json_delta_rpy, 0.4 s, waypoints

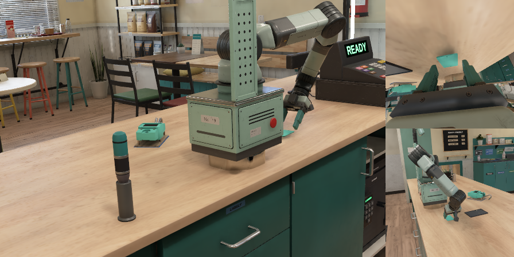R 37 -366 43, -5 68 -73, -100 -7 0, 59. Camera -1038 1251 552, 68 -69 -26, -72 -69 -5

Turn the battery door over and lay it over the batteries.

{"arm": {"position": {"x": 0.0, "y": 0.1, "z": -22.2}}}
